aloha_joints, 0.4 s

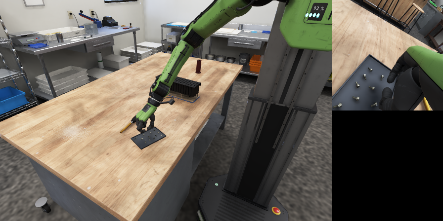R joints -40 48 71 4 61, 216 -529 29, 8 -1 -100, 95 -30 8, 4, tips 18 33 106, 18 60 108, 6 43 74, -10 40 66. Torso joints 852. Base. Camera 783 -87 606, -73 -42 -54, -50 87 0
[-0.694, 0.837, 1.243, 0.071, 1.067, 0.04, 0.018, 0.033, 0.106, 0.018, 0.060, 0.108, 0.006, 0.043, 0.074, -0.010, 0.040, 0.066, 0.852, 0.000, 0.000, 0.000]

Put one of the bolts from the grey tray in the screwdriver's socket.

[-0.664, 0.791, 1.231, 0.079, 0.980, 0.04, 0.018, 0.033, 0.107, 0.018, 0.060, 0.108, 0.006, 0.043, 0.074, -0.010, 0.041, 0.066, 0.852, 0.000, 0.000, 0.000]
